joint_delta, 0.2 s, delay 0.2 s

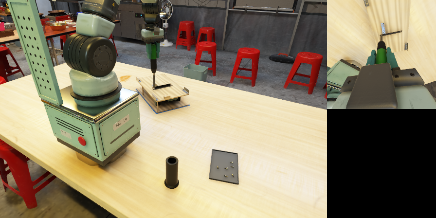R joints 2 26 15 113 -10 42 -39, 429 43 252, 0 0 -100, 84 -54 0, 30. Camera -430 -567 579, 72 46 -51, 54 -84 -1

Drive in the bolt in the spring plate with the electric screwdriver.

R495508498501497491506470
